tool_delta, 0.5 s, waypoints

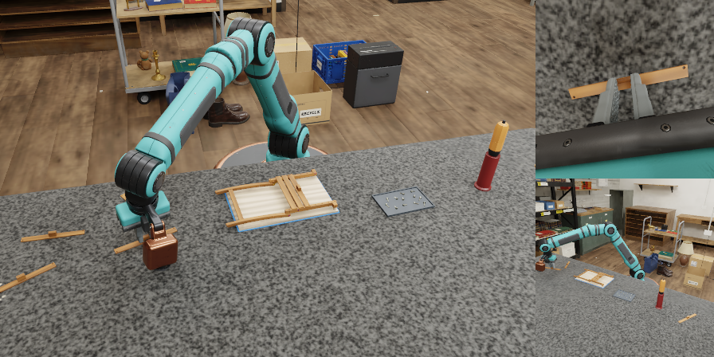R -293 793 865, -14 96 22, 85 0 52, 17. Base. Camera 855, 0 58 81, 100 0 0

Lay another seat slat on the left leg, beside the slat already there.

R505649470482500565483 B500500500
